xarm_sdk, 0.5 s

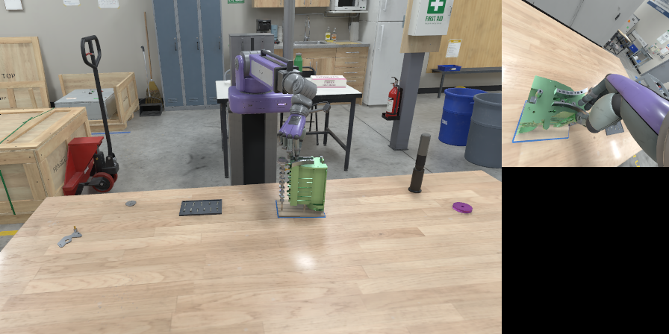R 656 68 198, 2 0 -100, 84 -54 2, 11, tips 14 35 122, 24 61 123, 6 60 123, -9 31 78, -18 33 70. Base. Camera 1733 -184 659, -91 8 -42, 10 100 -1
arm.set_servo_cartesian([655.9, 68.2, 197.5, 179.0, -1.0, 57.3])
arm.set_gripper_position(100)
arm.move_thumb(14.5, 34.5, 122.1)
arm.move_index(23.8, 60.6, 122.5)
arm.move_middle(6.4, 60.4, 122.6)
arm.move_ring(-8.7, 31.2, 78.3)
arm.move_little(-17.9, 32.5, 70.0)
base.move(0.0, 0.0, 0.0)

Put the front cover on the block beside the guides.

arm.set_servo_cartesian([658.0, 57.3, 232.1, 179.0, -1.0, 57.3])
arm.set_gripper_position(98)
arm.move_thumb(14.6, 34.3, 122.2)
arm.move_index(23.8, 60.2, 122.1)
arm.move_middle(6.3, 60.1, 122.6)
arm.move_ring(-8.8, 31.4, 77.3)
arm.move_little(-18.3, 32.8, 70.6)
